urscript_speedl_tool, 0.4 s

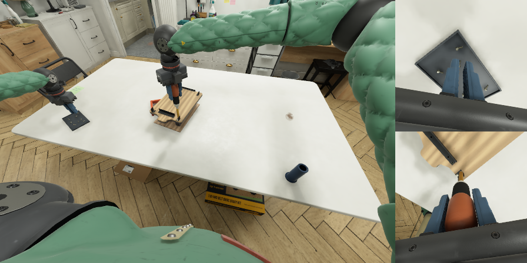R -96 372 524, 1 100 -1, 79 0 62, 35. L -723 563 632, 0 100 0, 100 0 1, 9. Camera 602, 0 76 65, 100 0 0

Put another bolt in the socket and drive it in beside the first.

speedl(in_tool([0.001, 0.002, 0.007, -0.01, 0.01, -0.05]), a=5) # right
rq_move(255) # right
speedl(in_tool([0.000, 0.000, 0.000, 0.00, 0.00, 0.00]), a=5) # left
rq_move(233) # left
